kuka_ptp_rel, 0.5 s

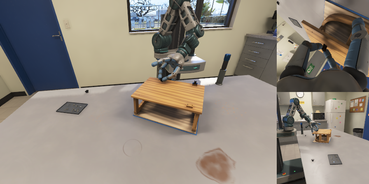R joints 81 -114 20 133 55 20 -19, 442 -244 159, 36 -68 -64, 88 47 0, 11, tips 0 -15 157, 111 0 148, 0 15 158, -111 0 148. Torso joints 551. Base. Camera 1072 -433 448, -86 7 -51, 10 99 -4

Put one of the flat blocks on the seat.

PTP_REL {A1 -0.26, A2 -1.18, A3 0.89, A4 0.59, A5 -0.12, A6 0.20, A7 2.11}
GRIP(0.0)
